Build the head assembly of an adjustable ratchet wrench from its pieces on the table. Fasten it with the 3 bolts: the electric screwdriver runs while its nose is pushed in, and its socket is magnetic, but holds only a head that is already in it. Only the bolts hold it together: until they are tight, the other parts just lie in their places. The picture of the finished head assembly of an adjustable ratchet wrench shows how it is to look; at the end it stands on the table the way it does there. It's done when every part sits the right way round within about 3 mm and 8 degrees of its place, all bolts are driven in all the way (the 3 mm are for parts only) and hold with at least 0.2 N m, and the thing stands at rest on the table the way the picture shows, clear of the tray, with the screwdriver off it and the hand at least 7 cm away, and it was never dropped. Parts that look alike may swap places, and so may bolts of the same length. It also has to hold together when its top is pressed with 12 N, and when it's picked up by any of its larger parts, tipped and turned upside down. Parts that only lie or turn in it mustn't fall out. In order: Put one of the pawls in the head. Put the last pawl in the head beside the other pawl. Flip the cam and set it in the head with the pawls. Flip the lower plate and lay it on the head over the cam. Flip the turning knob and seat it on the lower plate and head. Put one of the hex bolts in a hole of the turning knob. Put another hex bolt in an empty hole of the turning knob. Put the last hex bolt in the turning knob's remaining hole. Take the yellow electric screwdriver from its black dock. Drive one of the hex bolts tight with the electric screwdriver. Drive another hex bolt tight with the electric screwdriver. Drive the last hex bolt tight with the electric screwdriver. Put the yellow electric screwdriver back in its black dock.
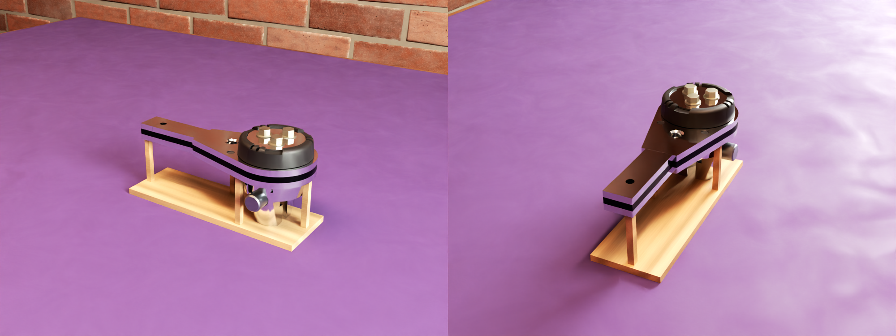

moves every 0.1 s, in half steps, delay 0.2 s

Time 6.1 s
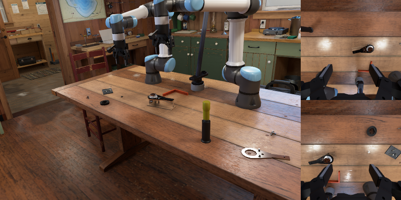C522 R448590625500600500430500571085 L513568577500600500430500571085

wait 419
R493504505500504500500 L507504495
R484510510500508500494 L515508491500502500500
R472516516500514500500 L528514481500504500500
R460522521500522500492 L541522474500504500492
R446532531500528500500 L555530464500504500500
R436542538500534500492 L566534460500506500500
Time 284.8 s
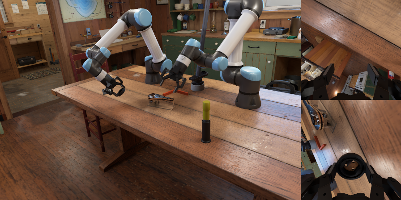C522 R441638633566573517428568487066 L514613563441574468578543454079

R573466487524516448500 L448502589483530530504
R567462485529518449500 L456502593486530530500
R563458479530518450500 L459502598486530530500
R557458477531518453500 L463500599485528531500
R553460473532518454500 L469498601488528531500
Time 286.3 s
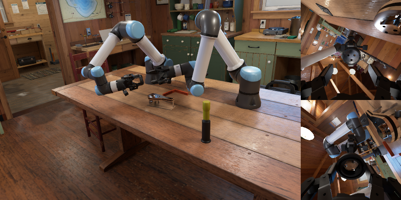C522 R476615620598482499516585550066 L492613620402518501508549413083

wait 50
L494502501
L487504500
L477506500
L470506499
L464506499
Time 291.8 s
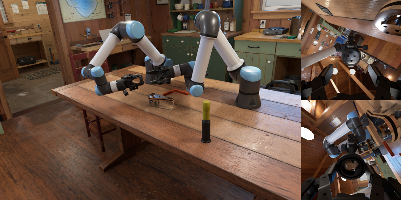C522 R476616620598482499516585550066 L491614620402518501508549413083

L463506498
L467506499
L474506500
L480506499
L483502499
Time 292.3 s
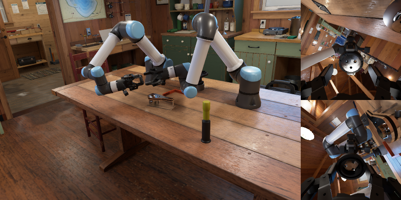C522 R476616620598482499516585550066 L482615620402518501508549413083

L487500500
L494500501
hold
L500500500500500500467
hold
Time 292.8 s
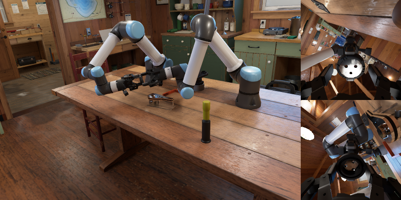C522 R476616620598482499516585550066 L477616620402518501508549413083

hold
hold
hold
hold
hold
hold
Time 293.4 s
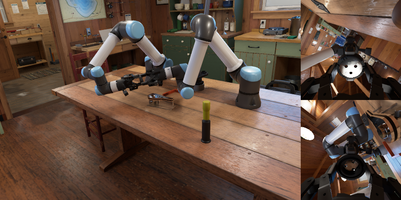C522 R476616620598482499516585550066 L478616620402518501508549413065

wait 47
R500500500500500500516
hold
hold
hold
hold
hold
hold
hold
hold
R494500501
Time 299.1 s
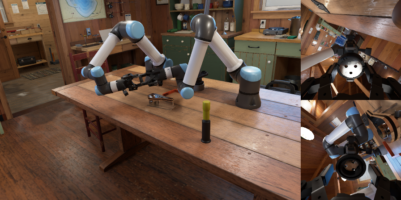C522 R476616620598482499516585550082 L477616620402518501508549413065

R484502500
R473504501
R462506503 L498500499501500498500
R449508505502500501500 L496504499501500493500
R440512511505502504494 L493506497500500487500
R436514525509504508500 L489512494498500477500
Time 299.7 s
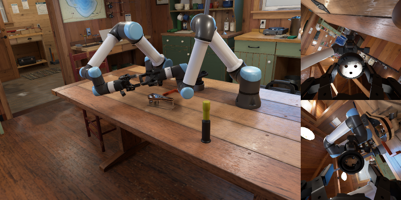C522 R471616621598482499516585550082 L477616620402518501509550414065

R436514538514506514485 L488518493498500465500
R436514551520510519500 L489520491499500453500
R433518564528514523490 L493522489498500445500
R434520575532518524500 L502520491498500439500
R434518581535520526490 L512516492499502438500
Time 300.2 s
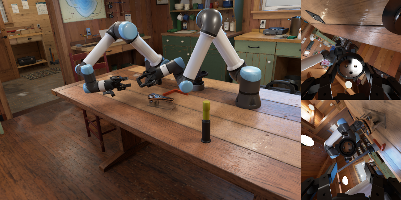C522 R453620629599492492511580559067 L474620618409542501520545413065

R439518579537522527500 L523508490499502438500
R441520579540526527491 L532502490499502438500
R443520580541530526500 L542494493502502437500
R444518581541532523492 L549490493504502438500
R447518581540534520500 L555486493503502443500
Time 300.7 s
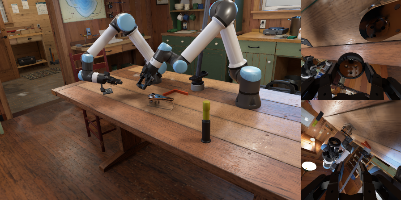C522 R435626650594520473511558581035 L478624615446584501540526412065

R450518578540536520500 L556490494502504447500
R450516578542540518500 L547496497501504457500
R450516578541542516494 L535508498501502467500
R455514574537542515500 L524526499502500478500
R456514573536544513500 L513540500502500488500
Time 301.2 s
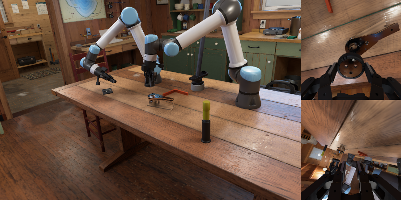C522 R421631673576548456534528590026 L491622614492600504546507411065

R459512573535544511500 L504546501
R463512568531542510500 L500544500
R467510556526536509500 L500536500
R475508544521530506500 L500528500
R486504527513520506500 L500520500
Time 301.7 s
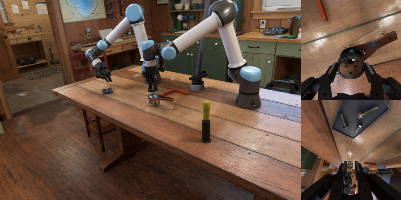C522 R409635692551570449567505574020 L495631614503600505546503411065

R492502516509512505500 L500514500
R498500506
R499500502
hold
hold
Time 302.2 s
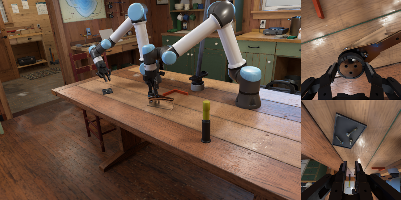C522 R405636700539577450579500561020 L495637614503600505546503411065

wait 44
L498500499
L497502500
hold
L500502500
L501504498
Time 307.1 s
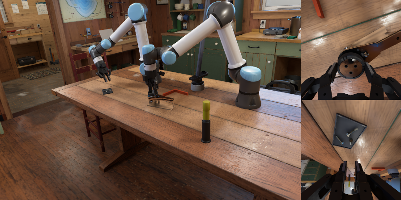C522 R405636700539577450579500562020 L494637614503600505546503411065

L501506498
L500504500
L500502503
hold
L502502501
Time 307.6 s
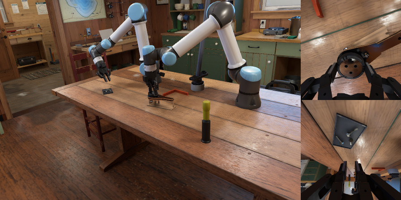C522 R405636700539577450579500562020 L495638614503600505546503411065

L502502501497500500500
hold
L500502500496500502500
L500502500496500502500
L500500500497500503500
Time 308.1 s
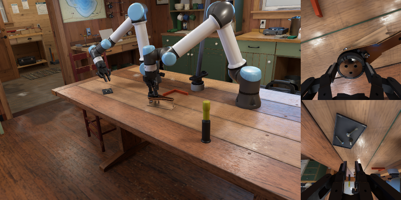C522 R405636700539577450579500562020 L495638614502600503546502411065

L500500500
hold
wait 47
L500502500497500500500
L500504500
L500504500497500500500
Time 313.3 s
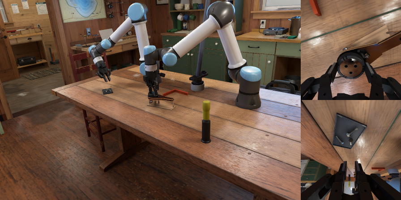C522 R405636700539577450579500562020 L495639614500600501546501411065

L500504500
hold
hold
hold
hold
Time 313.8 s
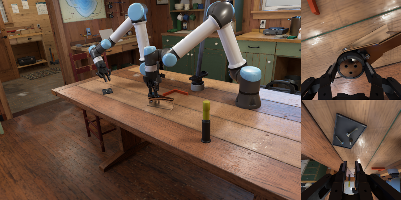C522 R405636700539577450579500562020 L495640614500600499546499411065

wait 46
L500500500500500500515
hold
hold
hold
hold
hold
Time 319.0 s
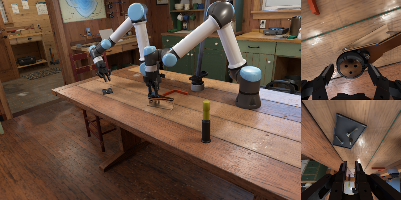C522 R405636700539577450579500562020 L495640614500600499546499411080

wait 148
R500504500 L500496500
R500512500 L500490500
R502526501 L500480500
R502540501 L500468500
R500548500500498500500 L500458500
R500552500 L500450500
R499542502 L500452500
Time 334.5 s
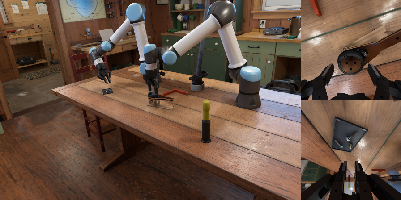C522 R405641700539577450579500562020 L495635614500600499546499411080

R499526502 L500456500
R500512500 L501468498
L498476499
L500488500
R500500500
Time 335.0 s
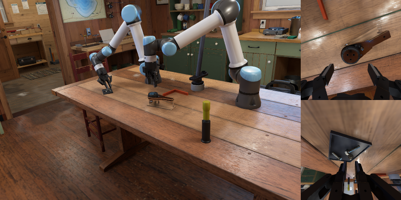C522 R405650700540577450578500563020 L495623614500600499546499411080

hold
hold
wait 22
R500502500
R500506500
R500508500
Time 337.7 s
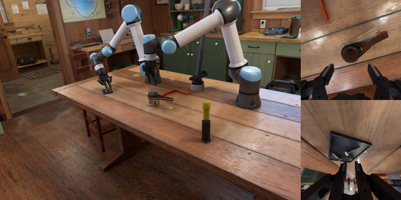C522 R405651700539577450578500562020 L495622614500600499546499411080

R500508500
R500508500
R500508500
R500506500
R500506500
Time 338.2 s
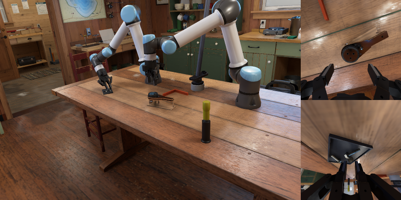C522 R405653700540577450578500562020 L495622614500600499546499411080

R500506500
R500504497
R500504497
hold
hold
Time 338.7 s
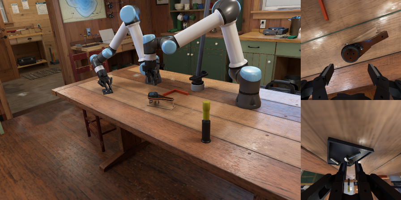C522 R405654700540577450578500562020 L495622614500600499546499411080

R500500500500500500489
hold
hold
hold
hold
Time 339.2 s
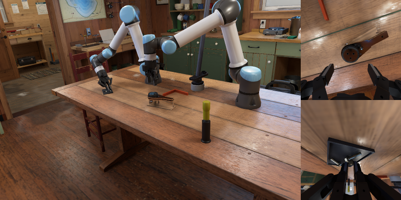C522 R405655700540577450578500562014 L495622614500600499546499411080

R500500500500500500495
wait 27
R500498500 L501500496500498500500
R499492502 L506498489500494500500
R499482502 L513496477500486500500
R500468500 L521492458500476500500
R505460497502496501500 L528488440500466500494
R513456490502490504500 L537484429500456500500
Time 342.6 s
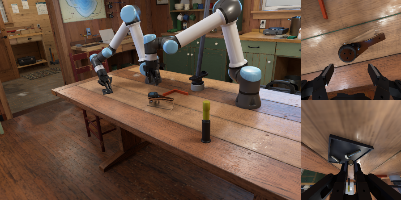C522 R405652700539577450578500562014 L497622610500600499553499415080

R525456479504484508500 L543484419500450500500
R535458466506476515500 L547484410500446500500
R547468458506468521500 L547484410498448499494
R560476445508460525500 L550482407498446499500
R568484439509456528500 L550482407498446499500
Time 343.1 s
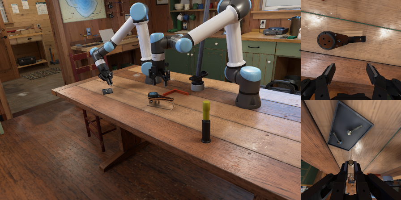C522 R411640694539583459568505574014 L508617588500600500585500447069

R572484437508454532500 L548482405498446499500
R573484438504454534500 L547482407498446499493
R574484437504452534500 L550482407498446499500
R574484437502454532500 L550482407498446499500
R573482436499456533500 L550482407498446499500
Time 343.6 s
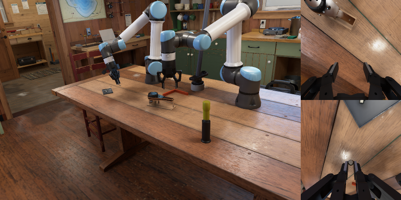C522 R430636677526594480528513595014 L521612563500600500600500496062

R572482437496456533500 L550482407498448499494
R572482437495456532500 L548480405498448499500
R570482436493456531500 L547482407500446500500
R571482431492456532500 L550482407500446500500
R575482430490458531500 L550480407498446499500
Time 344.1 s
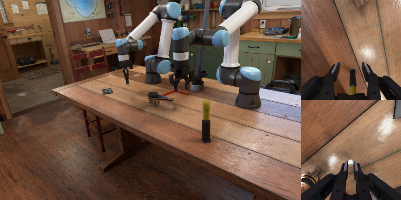C522 R450631660502599485481515597014 L535607537500600500589500546055

R575480432488458531500 L550478407498446499500
R573480433486458530500 L547480410498448499500
R571480431485460529500 L542484410500450497500
R572482430483460527500 L538488415500452497500
R572482430480460525500 L535490428498460499500
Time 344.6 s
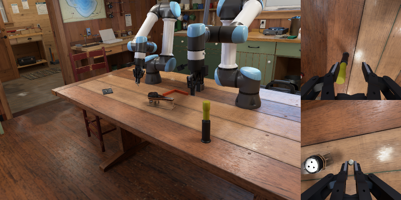C522 R471626641481594473440511579014 L548602512499600500555500584056

R571486431478462524500 L528490450498470499500
R570488433478466524500 L519494467500480500500
R562494440481470520500 L509496482500490500500
R547504451483474515500 L503498493
R535516464487480510500
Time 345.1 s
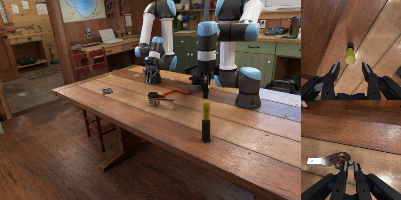C522 R490621623473581449415504553014 L555600496500600501527499596056

R522526476491488505500
R509530486495494503500
R503532493
R500526497
R498516499
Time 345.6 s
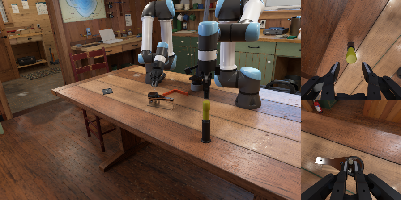C522 R498626615474575439409502541014 L556599496500600500527500596056

R498510499
hold
R500502500
hold
hold
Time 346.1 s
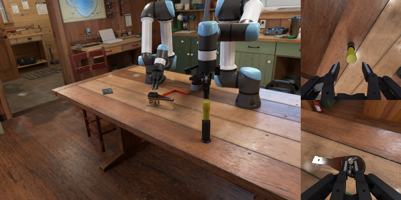C522 R498629615474575439409502541014 L556599496500600500527500596056

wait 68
R500502500
R500504500
R500504500
R500504500
R500506500503500500500
R500508500
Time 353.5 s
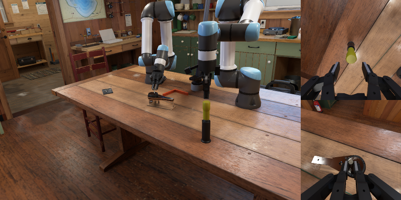C522 R498630615474575439409502541014 L556599496500600500527500596056

R500508500
R500506500
R500506500
R500506500
R500506500
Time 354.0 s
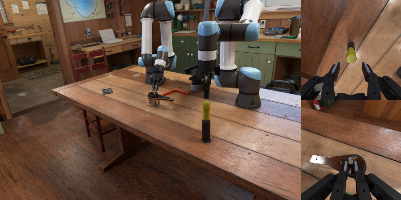C522 R498632615474575439409501541014 L556599496500600500527500596056

R500506500
R500504500
R500504500
hold
hold
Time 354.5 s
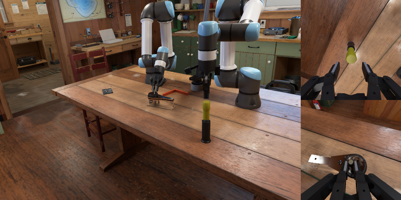C522 R498634615474575439409501541014 L556599496500600500527500596056

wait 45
R500500500500500500514
R500500500500500500507
hold
hold
hold
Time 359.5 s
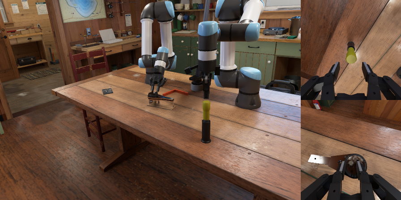C522 R498634615474575439409501541019 L556599496500600500527500596056

hold
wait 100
R500496500
R500488500
R499478502
R499466502
